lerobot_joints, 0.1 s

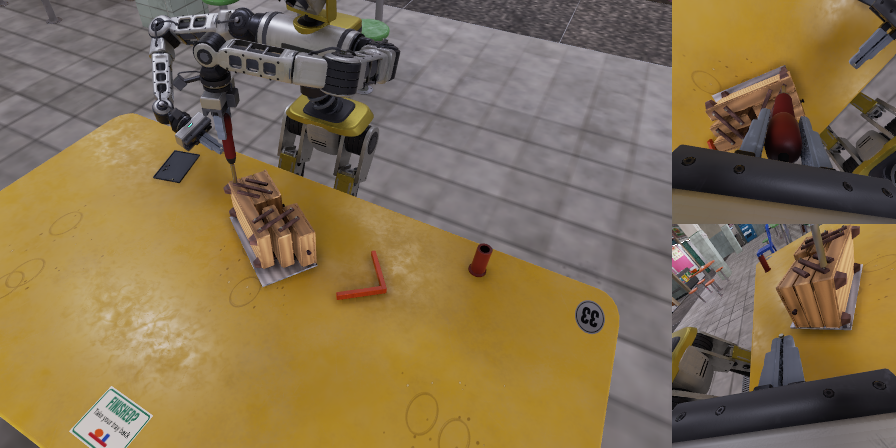R joints 44 78 -76 113 -26 47 -93, 326 -169 144, 1 94 -33, 97 -9 -21, 2. L joints 110 7 -90 82 -71 94 5, 425 -34 321, 2 -2 -100, -94 -34 -1, 34. Torso joints 401. Base. Camera 1148 668 1008, -60 -32 -73, -47 88 0
{"right_j1.pos": 43.7, "right_j2.pos": 78.3, "right_j3.pos": -75.6, "right_j4.pos": 112.9, "right_j5.pos": -25.8, "right_j6.pos": 47.4, "right_j7.pos": -93.0, "right_grip.pos": 2, "left_j1.pos": 110.1, "left_j2.pos": 7.5, "left_j3.pos": -90.2, "left_j4.pos": 81.5, "left_j5.pos": -71.1, "left_j6.pos": 93.9, "left_j7.pos": 4.7, "left_grip.pos": 31, "t1.pos": 400.6, "forward.pos": 0.0, "left.pos": 0.0, "turn_left.pos": 0.0}

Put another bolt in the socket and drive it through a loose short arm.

{"right_j1.pos": 38.6, "right_j2.pos": 75.7, "right_j3.pos": -72.9, "right_j4.pos": 112.8, "right_j5.pos": -17.0, "right_j6.pos": 48.1, "right_j7.pos": -109.9, "right_grip.pos": 0, "left_j1.pos": 109.3, "left_j2.pos": 7.6, "left_j3.pos": -90.6, "left_j4.pos": 81.7, "left_j5.pos": -71.3, "left_j6.pos": 93.3, "left_j7.pos": 4.7, "left_grip.pos": 0, "t1.pos": 400.2, "forward.pos": 0.1, "left.pos": 0.0, "turn_left.pos": 0.0}
